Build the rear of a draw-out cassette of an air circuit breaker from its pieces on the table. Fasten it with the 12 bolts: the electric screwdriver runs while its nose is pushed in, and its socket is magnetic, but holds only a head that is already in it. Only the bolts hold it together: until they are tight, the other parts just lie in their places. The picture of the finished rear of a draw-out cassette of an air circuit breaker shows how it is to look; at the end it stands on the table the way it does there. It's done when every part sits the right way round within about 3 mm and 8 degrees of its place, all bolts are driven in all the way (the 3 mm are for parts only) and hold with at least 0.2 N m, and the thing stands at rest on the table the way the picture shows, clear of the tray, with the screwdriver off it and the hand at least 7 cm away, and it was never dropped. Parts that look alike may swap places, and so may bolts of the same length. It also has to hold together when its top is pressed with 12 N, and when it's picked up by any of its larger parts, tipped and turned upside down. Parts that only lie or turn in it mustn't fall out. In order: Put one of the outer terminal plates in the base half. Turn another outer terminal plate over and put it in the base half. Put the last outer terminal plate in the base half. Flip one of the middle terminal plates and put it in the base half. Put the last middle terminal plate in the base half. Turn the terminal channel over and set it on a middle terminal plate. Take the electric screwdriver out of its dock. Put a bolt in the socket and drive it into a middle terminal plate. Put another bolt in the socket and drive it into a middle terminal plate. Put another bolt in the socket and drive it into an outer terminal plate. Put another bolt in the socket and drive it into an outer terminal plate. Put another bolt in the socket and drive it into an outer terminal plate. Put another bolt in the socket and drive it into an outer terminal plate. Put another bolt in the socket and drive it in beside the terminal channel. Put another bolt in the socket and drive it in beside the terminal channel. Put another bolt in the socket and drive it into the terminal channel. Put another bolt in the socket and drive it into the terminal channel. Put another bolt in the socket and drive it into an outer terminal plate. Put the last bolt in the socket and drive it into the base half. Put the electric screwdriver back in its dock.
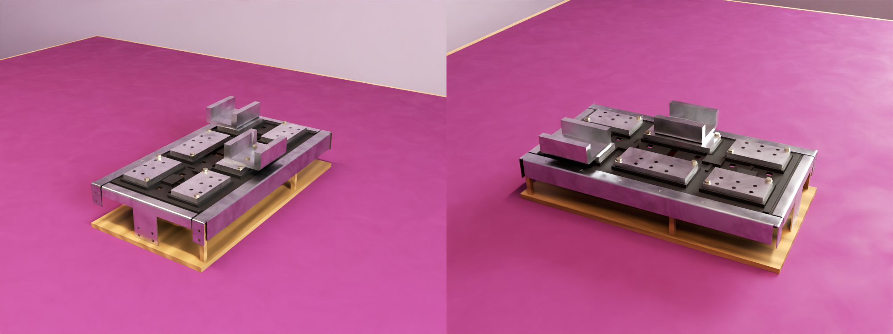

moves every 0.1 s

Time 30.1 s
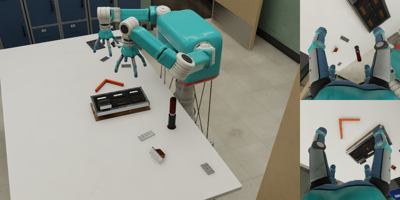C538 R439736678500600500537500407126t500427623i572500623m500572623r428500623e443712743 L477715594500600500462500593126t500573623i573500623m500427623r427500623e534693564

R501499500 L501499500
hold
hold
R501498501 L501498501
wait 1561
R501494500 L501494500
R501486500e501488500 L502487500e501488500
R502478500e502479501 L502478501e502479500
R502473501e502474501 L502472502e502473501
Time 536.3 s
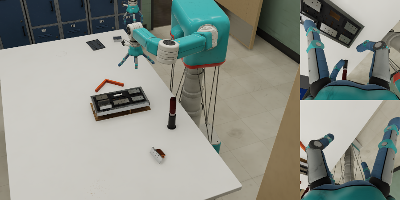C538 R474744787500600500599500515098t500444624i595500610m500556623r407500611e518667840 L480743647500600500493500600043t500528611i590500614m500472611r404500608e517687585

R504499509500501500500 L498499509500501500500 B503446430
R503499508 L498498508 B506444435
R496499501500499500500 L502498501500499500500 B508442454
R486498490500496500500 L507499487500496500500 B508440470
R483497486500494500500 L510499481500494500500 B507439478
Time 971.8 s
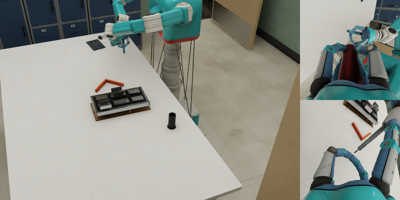C538 R454773750502557418400506502000t500496611i592500612m500505611r406500611e443735865 L450748725510569572424458550026t500521622i521500622m500481622r481500622e504685654

Lt502470480i460508466m511529481r529511481
Lt502470480i460508466m511529481r529511481
Lt502470480i460508466m511529481r529511481
Lt502470480i460508466m511529481r529511481
Lt502470480i460508466m511529481r529511481
Lt502470480i460508466m511529481r529511481
Lt502470480i460508466m511529481r529511481
Lt502470480i460508466m511529481r529511481
Lt502470480i460508466m511529481r529511481
Lt502470480i460508466m511529481r529511481
Lt502470480i460508466m511529481r529511481
Lt502470480i460508466m511529481r529511481
Lt502470480i460508466m511529481r529511481
R501498501 L501497500t502470480i460508466m511529481r529511481
R501497502t500499500i501500499m500501500r499500499 L501496498t502470480i460508466m511529481r529511481
R500496505500501499500t500497500i503500497m500502500r498500498 L500494495t502470480i460508466m511529481r529511481
R498495509501504495500t500493500i504500497m500506500r497500498 L500493488498500501500t502470480i460508466m511529481r529511481e504493499
R496495513503508489500t500495500m500504500r497500497 L501493480496500501500t502470480i460508466m511529481r529511481
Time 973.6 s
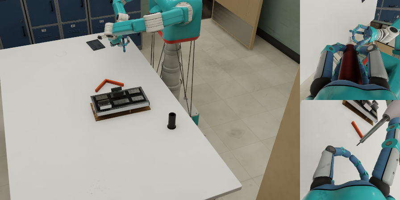C538 R453772752501558418401512507003t500491611i595500609m500508610r406500610e443735867 L450747721509570571425459551026t500521622i521500622m500481622r481500622e505683654

R492496516506514481500t500494500m500506501 L502494470494500501500t502470480i460508466m511529481r529511481
R488498518508520475500 L502495461492501501500t502470480i460508466m511529481r529511481
R485500520509525471500 L502497454491500501500t502470480i460508466m511529481r529511481
R483502522509528469500 L503498452490500502500t502470480i460508466m511529481r529511481e514491494
R483502522509530469500 L503499452489500502500t502470480i460508466m511529481r529511481
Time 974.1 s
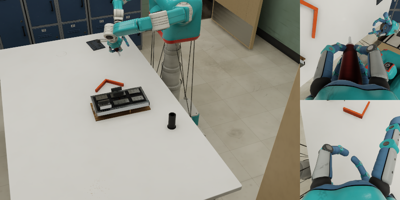C538 R445773763500569428431553550012t500487611i596500609m500513612r404500608e445735874 L450747698507581558426465557026t500521622i521500622m500481622r481500622e512679650

R484502522510531470500 L502499453488500502500t502470480i460508466m511529481r529511481
R484502522510532471500 L503499454489500501500t502470480i460508466m511529481r529511481
R483501521510533472500 L504498454489500501500t502470480i460508466m511529481r529511481
R484500522510534473500e500496507 L503498453489500502500t502470480i460508466m511529481r529511481
R484500523510535475500 L502498453489500502500t502470480i460508466m511529481r529511481e506495499
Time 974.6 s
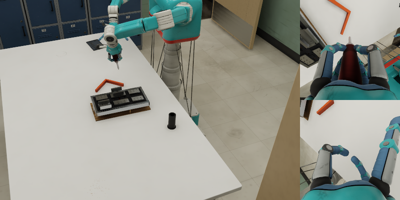C538 R436775776500581442507558581013t500487611i596500609m500513612r404500608e447735878 L451748671505591540426476563026t500521622i521500622m500481622r481500622e518678648

R484500523510536476500 L502497452489500502500t502470480i460508466m511529481r529511481
R484501522509537477500 L502497452489500502500t502470480i460508466m511529481r529511481
R483501521509538478500 L503498452489500502500t502470480i460508466m511529481r529511481
R483501521510538479500 L502498452489500502500t502470480i460508466m511529481r529511481
R483502521510539481500 L502498452489500501500t502470480i460508466m511529481r529511481
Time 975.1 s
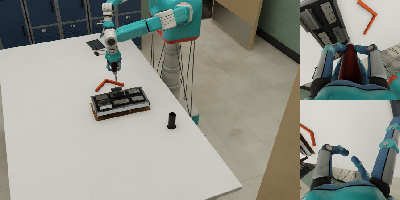C538 R427777788501590457578526557013t500487611i596500609m500513612r404500608e447733881 L452748644501598521427487567026t500521622i521500622m500481622r481500622e520677647

R483504522510541482500 L502499453489500501500t502470480i460508466m511529481r529511481
R482507523510542484500 L503500455489500502500t502470480i460508466m511529481r529511481e497501501
R482509523510543485500 L504501457489500502500t502470480i460508466m511529481r529511481
R482511523510545486500 L503504465491501502500t502470480i460508466m511529481r529511481
R482512523510546488500 L502508475494500501500t502470480i460508466m511529481r529511481
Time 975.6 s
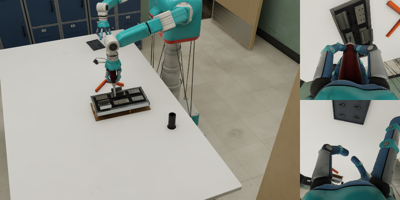C538 R417783801500597474598495481013t500487611i596500609m500513612r404500608e447734881 L452751621499600503428497569026t500521622i521500622m500481622r481500622e519679647

R482513523510546489500 L502512486496500500500t502470480i460508466m511529481r529511481
R481512523510547491500 L502512495t502470480i460508466m511529481r529511481
R482512524510547493500 L502509499t502470480i460508466m511529481r529511481
R483511523510546495500 L501504500t502470480i460508466m511529481r529511481
R484511521509542497500 L501500501t502470480i460508466m511529481r529511481
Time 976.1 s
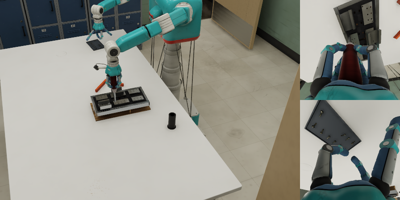C538 R407790814500600492547493412013t500487611i596500609m500513612r404500608e447736879 L453757618499600500428499569026t500521622i521500622m500481622r481500622e517683647

R486509517507536498500 Lt502470480i460508466m511529481r529511481
R491505512505526499500 Lt502470480i460508466m511529481r529511481
R495502507504516500500 Lt502470480i460508466m511529481r529511481
R498500503502507500500 Lt502470480i460508466m511529481r529511481
Lt502470480i460508466m511529481r529511481
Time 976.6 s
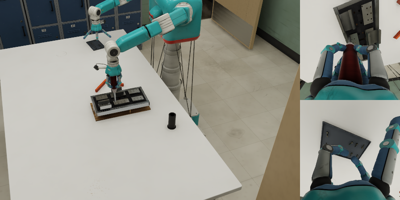C538 R403793819500600500514500401013t500487611i596500609m500513612r404500608e447737876 L453757618499600500428499569026t500521622i521500622m500481622r481500622e517683647

Lt502470480i460508466m511529481r529511481
Lt502470480i460508466m511529481r529511481
Lt502470480i460508466m511529481r529511481
Lt502470480i460508466m511529481r529511481
Lt502470480i460508466m511529481r529511481
Lt502470480i460508466m511529481r529511481
Lt502470480i460508466m511529481r529511481
Lt502470480i460508466m511529481r529511481
Lt502470480i460508466m511529481r529511481
Lt502470480i460508466m511529481r529511481
Lt502470480i460508466m511529481r529511481
Lt502470480i460508466m511529481r529511481
Lt502470480i460508466m511529481r529511481
Lt502470480i460508466m511529481r529511481
Lt502470480i460508466m511529481r529511481
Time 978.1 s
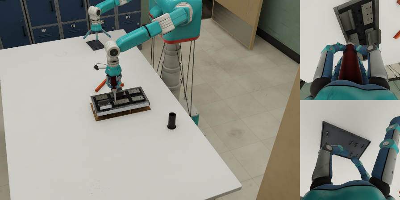C538 R403793819500600500514500401013t500487611i596500609m500513612r404500608e447737876 L453757618499600500428499569026t500521622i521500622m500481622r481500622e517683647

Lt502470480i460508466m511529481r529511481
Lt502470480i460508466m511529481r529511481
Lt502470480i460508466m511529481r529511481
Lt502470480i460508466m511529481r529511481
Lt502470480i460508466m511529481r529511481
Lt502470480i460508466m511529481r529511481
Lt502470480i460508466m511529481r529511481
Lt502470480i460508466m511529481r529511481
Lt502470480i460508466m511529481r529511481
Lt502470480i460508466m511529481r529511481
Lt502470480i460508466m511529481r529511481
Lt502470480i460508466m511529481r529511481
Lt502470480i460508466m511529481r529511481
Lt502470480i460508466m511529481r529511481
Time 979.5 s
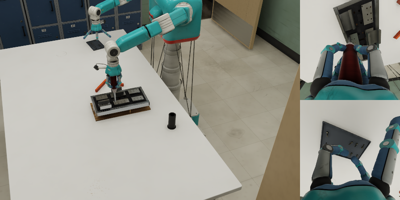C538 R403793819500600500514500401013t500487611i596500609m500513612r404500608e447737876 L453757618499600500428499569026t500521622i521500622m500481622r481500622e517683647

Lt502470480i460508466m511529481r529511481
Lt502470480i460508466m511529481r529511481
Lt502470480i460508466m511529481r529511481
Lt502470480i460508466m511529481r529511481
Lt502470480i460508466m511529481r529511481
Lt502470480i460508466m511529481r529511481
Lt502470480i460508466m511529481r529511481
Lt502470480i460508466m511529481r529511481
Lt502470480i460508466m511529481r529511481
Lt502470480i460508466m511529481r529511481
Lt502470480i460508466m511529481r529511481
Lt502470480i460508466m511529481r529511481
